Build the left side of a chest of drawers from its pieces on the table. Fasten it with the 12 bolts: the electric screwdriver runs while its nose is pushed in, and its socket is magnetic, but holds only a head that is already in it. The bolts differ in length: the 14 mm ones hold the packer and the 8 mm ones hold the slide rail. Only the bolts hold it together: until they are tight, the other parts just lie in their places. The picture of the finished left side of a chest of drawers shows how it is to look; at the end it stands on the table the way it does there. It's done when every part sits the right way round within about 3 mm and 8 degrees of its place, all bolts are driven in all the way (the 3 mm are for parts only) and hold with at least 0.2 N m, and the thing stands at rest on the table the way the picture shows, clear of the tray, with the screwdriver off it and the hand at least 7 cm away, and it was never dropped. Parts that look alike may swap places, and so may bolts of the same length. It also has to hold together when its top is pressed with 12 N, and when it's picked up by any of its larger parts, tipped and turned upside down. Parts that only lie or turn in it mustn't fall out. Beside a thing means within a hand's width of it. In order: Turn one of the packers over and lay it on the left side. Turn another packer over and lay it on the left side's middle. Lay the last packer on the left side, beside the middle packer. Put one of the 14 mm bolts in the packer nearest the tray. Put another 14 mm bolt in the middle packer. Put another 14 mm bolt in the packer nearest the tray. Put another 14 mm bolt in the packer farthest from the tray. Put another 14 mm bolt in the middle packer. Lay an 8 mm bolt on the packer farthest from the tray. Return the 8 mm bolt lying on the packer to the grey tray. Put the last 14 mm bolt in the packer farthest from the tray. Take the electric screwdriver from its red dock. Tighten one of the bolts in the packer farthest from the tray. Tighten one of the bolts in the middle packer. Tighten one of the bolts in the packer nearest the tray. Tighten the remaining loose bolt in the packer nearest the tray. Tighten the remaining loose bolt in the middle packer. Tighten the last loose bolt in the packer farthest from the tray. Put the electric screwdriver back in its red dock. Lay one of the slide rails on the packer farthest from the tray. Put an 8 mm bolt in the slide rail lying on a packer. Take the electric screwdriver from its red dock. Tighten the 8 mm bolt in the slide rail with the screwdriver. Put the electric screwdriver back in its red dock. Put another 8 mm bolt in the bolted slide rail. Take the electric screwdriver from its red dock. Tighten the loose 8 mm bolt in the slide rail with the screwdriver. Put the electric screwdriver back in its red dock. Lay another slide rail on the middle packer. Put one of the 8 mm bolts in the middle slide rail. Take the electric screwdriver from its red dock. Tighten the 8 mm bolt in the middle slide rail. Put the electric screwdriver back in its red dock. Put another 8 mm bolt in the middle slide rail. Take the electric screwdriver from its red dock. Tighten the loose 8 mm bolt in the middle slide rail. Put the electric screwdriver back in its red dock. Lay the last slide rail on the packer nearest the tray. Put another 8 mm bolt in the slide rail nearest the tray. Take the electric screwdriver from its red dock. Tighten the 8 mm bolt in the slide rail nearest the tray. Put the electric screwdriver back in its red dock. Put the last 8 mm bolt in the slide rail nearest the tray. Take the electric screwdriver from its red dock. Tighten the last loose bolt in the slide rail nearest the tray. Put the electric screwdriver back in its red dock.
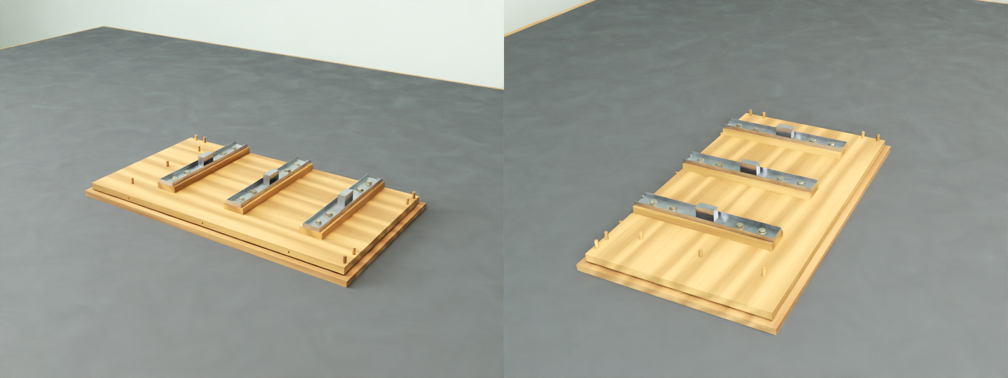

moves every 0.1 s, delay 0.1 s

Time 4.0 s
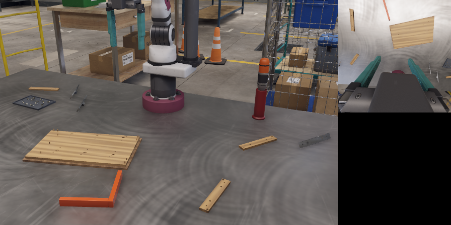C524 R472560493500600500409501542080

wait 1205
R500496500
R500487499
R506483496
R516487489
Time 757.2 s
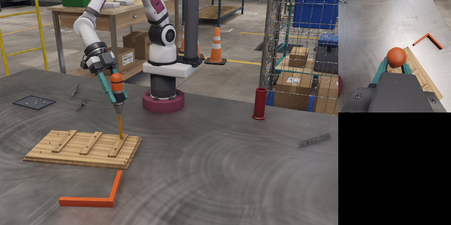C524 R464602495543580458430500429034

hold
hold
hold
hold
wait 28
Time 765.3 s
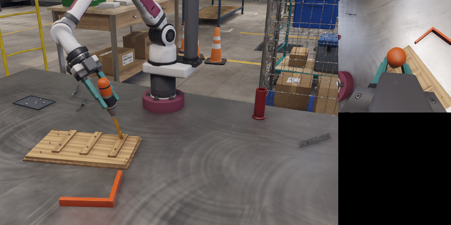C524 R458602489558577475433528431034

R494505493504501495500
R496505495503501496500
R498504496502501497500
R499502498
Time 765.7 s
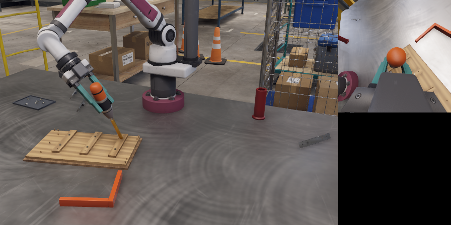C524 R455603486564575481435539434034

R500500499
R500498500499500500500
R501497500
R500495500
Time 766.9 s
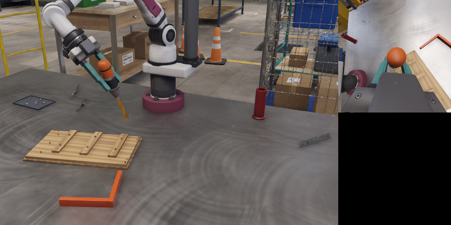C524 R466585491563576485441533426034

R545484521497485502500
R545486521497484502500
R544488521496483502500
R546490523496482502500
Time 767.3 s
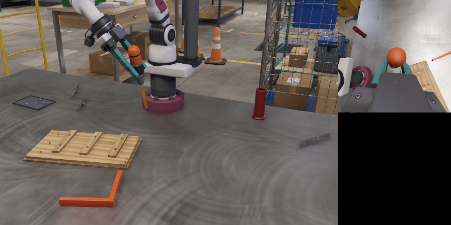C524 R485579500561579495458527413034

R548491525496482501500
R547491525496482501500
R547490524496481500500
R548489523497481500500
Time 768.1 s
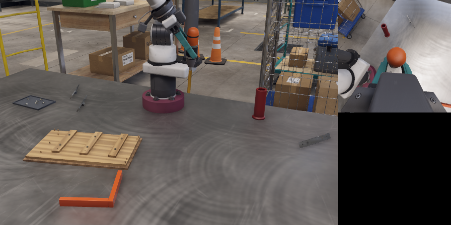C524 R526571520554582518510515402034

R547490521497481497500
R546491522497482496500
R546492522498483496500
R547492522498483496500
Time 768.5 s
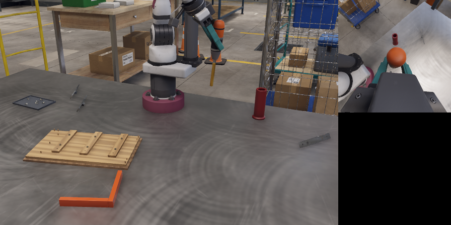C524 R546568530550582528537509407034

R548493522498483495500
R549494522499484495500
R549496522499486495500
R549498523499487495500
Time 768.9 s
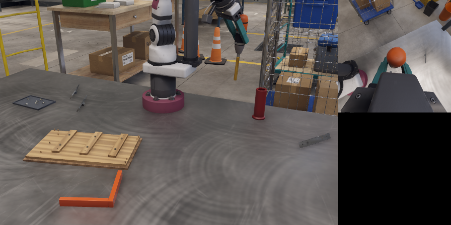C524 R569565541545581539561505421034

R545503521499488495500
R535513516500490496500
R523520510500493497500
R511519505500496498500
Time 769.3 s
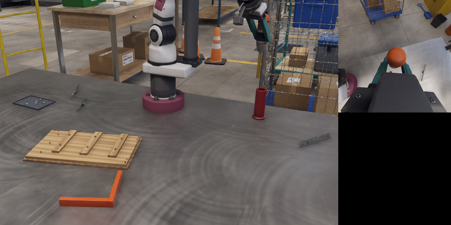C524 R583569547542579544572501430034

R503515502
R500509500
R500505500
hold
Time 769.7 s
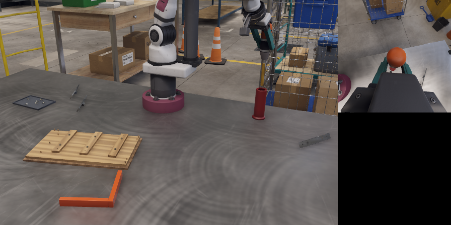C524 R585575548542579545573500432034

R500500500
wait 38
R500501500
R500504500
R499506500
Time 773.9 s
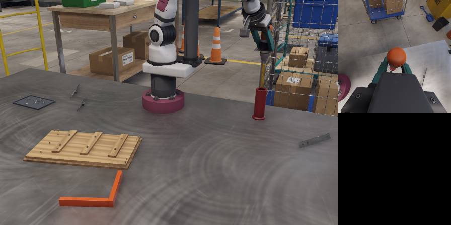C524 R585576548542579545573500432034

R499506499
R500507499
R500510500
R500515500
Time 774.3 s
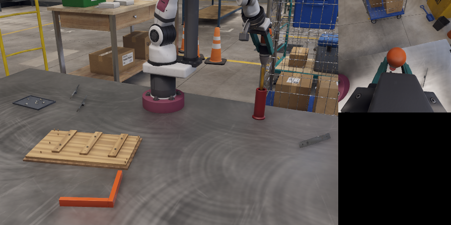C524 R585580548542579545573500432034

R500520500
R500526499
R500530499
R500529500499500500500
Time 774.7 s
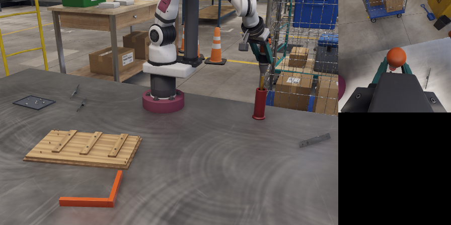C524 R586591548542578546573500432034

R501527502498500501500
R501522502498500502500
R501517501
R501512500
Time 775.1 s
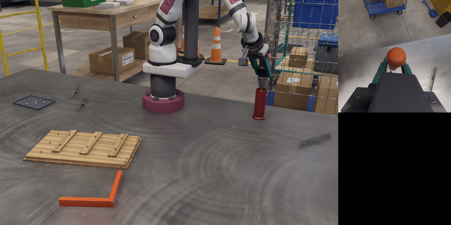C524 R586602549541580544573500432034

R500508500499500500500
R499504500
R499502500
R499502500
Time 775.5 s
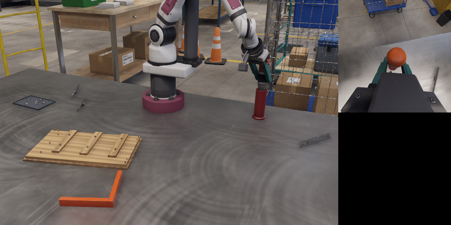C524 R586604549541580543573500432034

R500501500
hold
hold
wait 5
R500501500500500500516
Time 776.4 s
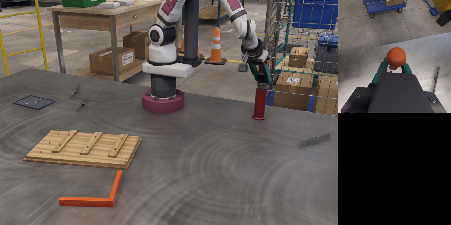C524 R586605549540580543573500432034

hold
hold
hold
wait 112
R499498499
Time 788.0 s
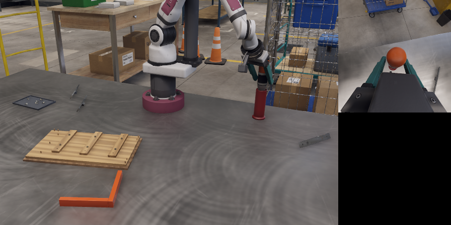C524 R586605549540580543573500432050

R498495497
R496490495
R493484493
R491480490
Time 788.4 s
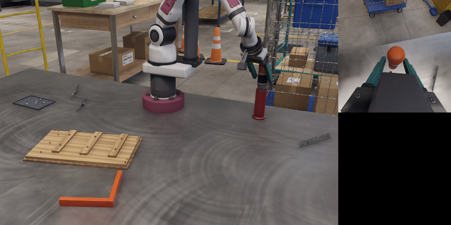C524 R584599546541580543573499432050

R490478487
R488476485
R486474485
R489469487501502502500
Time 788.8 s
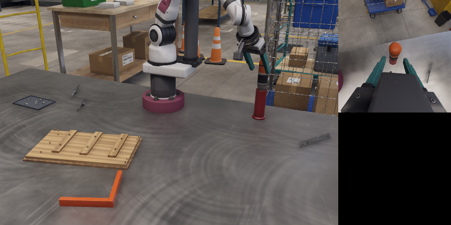C524 R579590541541580543573499432050

R496462491502507504500
R506461489504513508477
R516468480506518511500
R522488475507523513500
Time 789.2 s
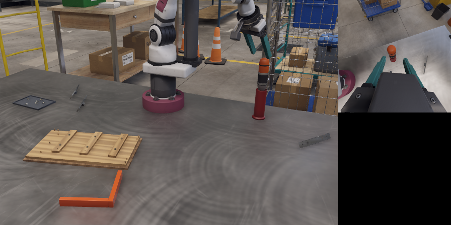C524 R581575534539583540559510420048

R525513475507527514500
R526530475507530515500
R527537475507532515500
R528538477507534514500
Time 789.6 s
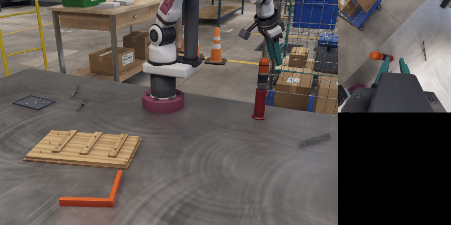C524 R593587522535588533510531406027

R527538479507535513500
R527538480506535513500
R528541478505535512500
R527542478504534511500
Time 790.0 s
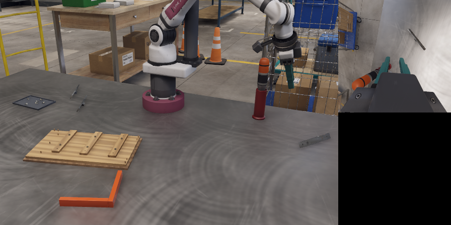C524 R603601514532591526463537415027

R525541479504533510500
R524541481503531508500
R523542482503529506500
R518541484502524505500
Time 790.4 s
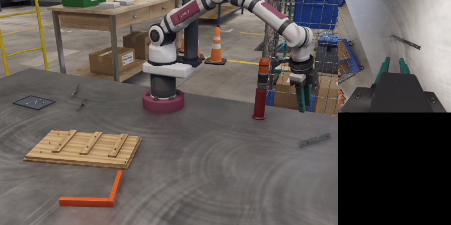C524 R613619506528594518425533443027

R513538489501516503500
R508532493500509501500
R503522497
R501513499
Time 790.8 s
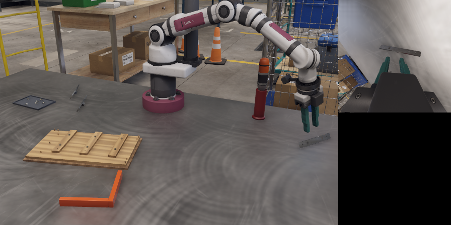C524 R616632503527595515416531455027

R501508501
R501505501
hold
hold
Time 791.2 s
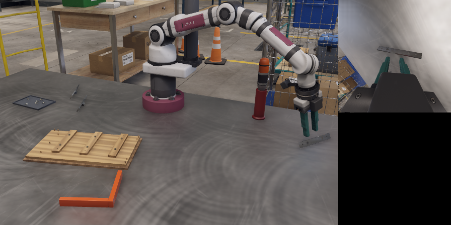C524 R616634503528595515416531455027

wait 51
R499502500
R498505500
R498507500
R499508500
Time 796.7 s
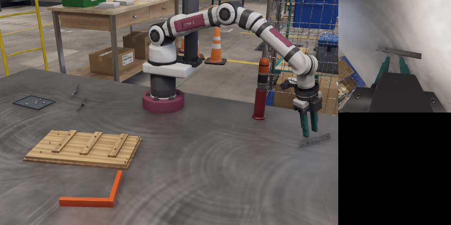C524 R616636503528595515416531455027

R500507499
R500505499
R501503499
R502501497
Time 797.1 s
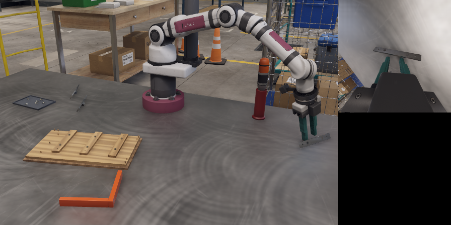C524 R616638502528595515416531455027

R503499495
R503498495
R503498495
R503497494
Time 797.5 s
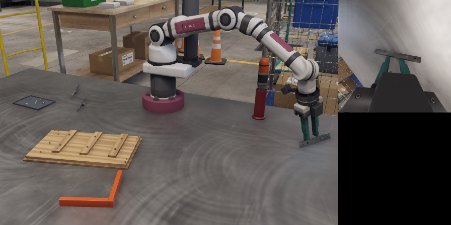C524 R617638501528595515416531455027

R503497494
R503498495
R503498495
R503498495
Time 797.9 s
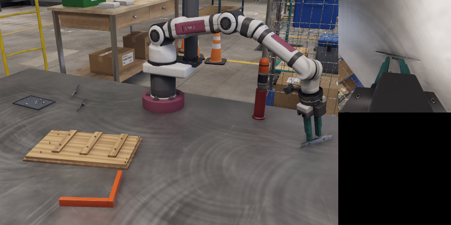C524 R618637498528595515416531455027

R502499496
hold
hold
hold
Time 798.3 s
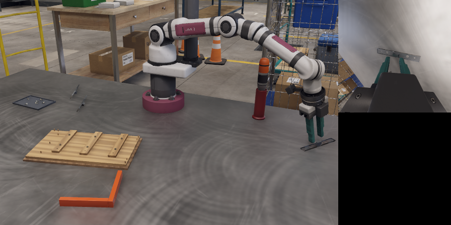C524 R619636497528595515416531455027

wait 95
R499495500
R499487500
R500483499502506501500
R501486498506517502500
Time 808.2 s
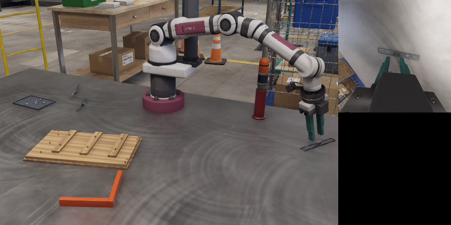C524 R619633497528595514416531456027

R501491498509527502500
R501495499512534503500
R501498500513537503500
R501499500514538504500
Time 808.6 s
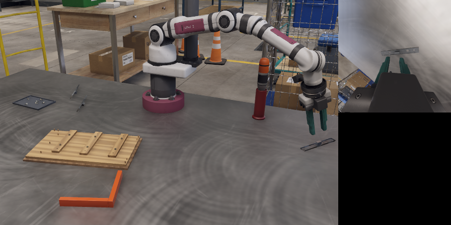C524 R619629496531594516405531500027

R501498499515538504497
R501498499515538504507
R501498500515538504500
R501498499515537505500
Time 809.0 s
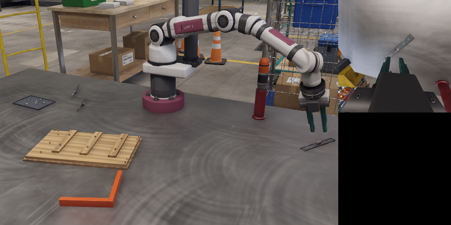C524 R619628496535592518424517563024

R501500498514532504500
R501504497511523503500
R501507496506514502500
R501510497502506501500
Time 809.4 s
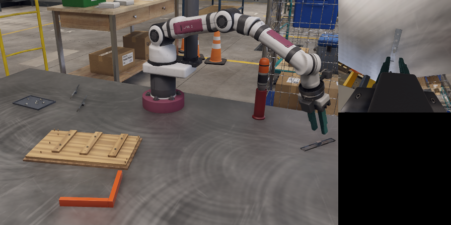C524 R620630495537591520452501588024

R501510498
R500507499
R500504500
hold
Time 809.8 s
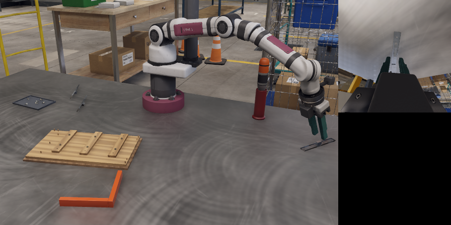C524 R620633494537591519453500588024

hold
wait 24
R500501500
R500503500500501500500
R499506500
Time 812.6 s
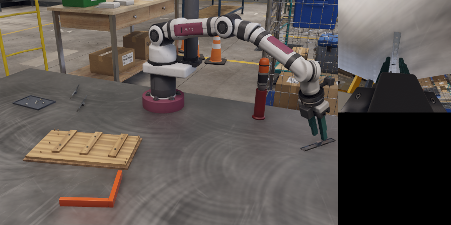C524 R620633494537591519453501588024

R499508501
R500508500
R501506500
R500505500
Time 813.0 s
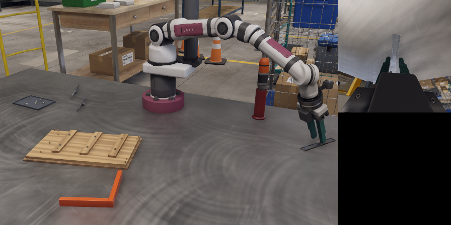C524 R620637494537591519454501589024

R500505500
R500504499
R500502499
hold
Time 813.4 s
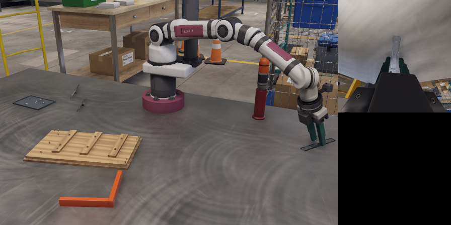C524 R620638494537591519454501589024

R500501500500500500476
hold
hold
hold
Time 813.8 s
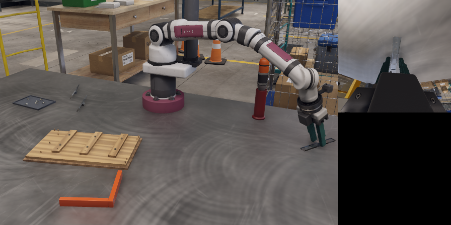C524 R620639494537591519454501589013

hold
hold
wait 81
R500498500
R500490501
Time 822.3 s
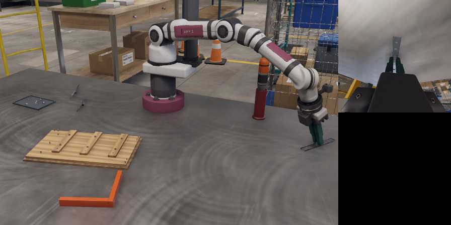C524 R620638494538591519454501589006

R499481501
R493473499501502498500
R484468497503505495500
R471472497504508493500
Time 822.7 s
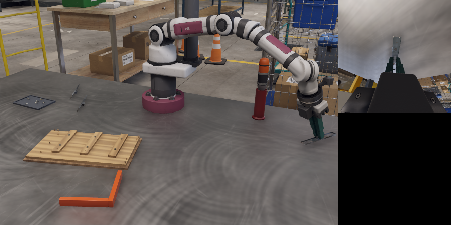C524 R618629494541590518456501590007

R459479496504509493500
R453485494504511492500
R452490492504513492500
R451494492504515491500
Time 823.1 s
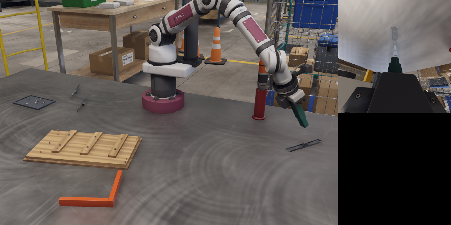C524 R598620491556582514474502596000

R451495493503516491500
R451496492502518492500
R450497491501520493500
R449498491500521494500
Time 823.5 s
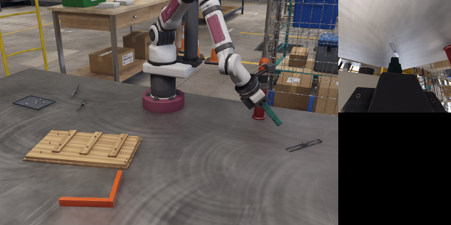C524 R577618488569573499501501600000

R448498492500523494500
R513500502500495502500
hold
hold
